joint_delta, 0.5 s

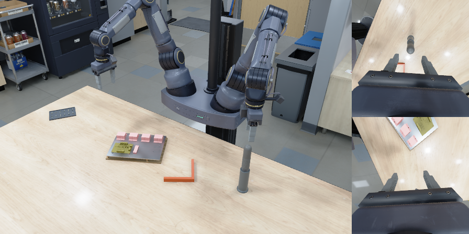R joints -8 12 -18 99 -17 67 90, 420 -320 294, 0 0 -100, 100 -6 0, 70. L joints 24 9 1 96 -20 68 -73, 385 416 292, 0 -1 -100, 83 55 -1, 62. Torso joints 535. Base. Camera 1331 799 1007, -66 -51 -54, -60 80 -2

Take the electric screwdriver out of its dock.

L502508498513497480504500 B500500500
